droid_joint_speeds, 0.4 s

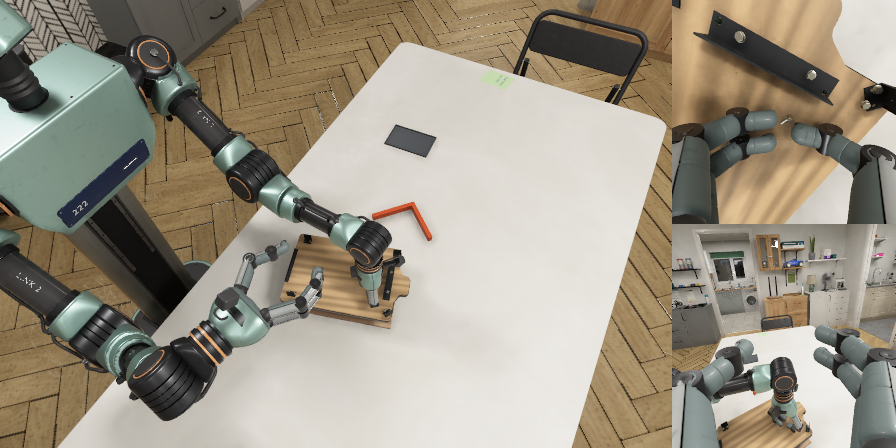R joints 49 -1 84 81 -82 45, 633 -2 507, 20 98 -1, 98 -20 -2, 56, tips 0 -37 146, 12 36 147, -12 36 147. L joints 50 -6 46 -5 -97 137, 649 191 87, -2 3 -100, 68 -73 -4, 11, tips 0 15 129, 12 -13 130, -12 -14 130. Torso joints 713. Base. Camera 876 -225 1088, -33 45 -83, 85 53 -5

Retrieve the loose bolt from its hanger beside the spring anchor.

[0.00, 0.00, 0.00, 0.00, 0.00, 0.00, 0.55, 0.000, 0.000, 0.000, 0.000, 0.000, 0.000, 0.000, 0.000, 0.000, -0.01, 0.00, -0.02, 0.00, 0.02, 0.00, 0.91, 0.000, 0.000, 0.000, 0.000, 0.000, 0.000, 0.000, 0.000, 0.000, 0.000, 0.000, 0.000, 0.000]
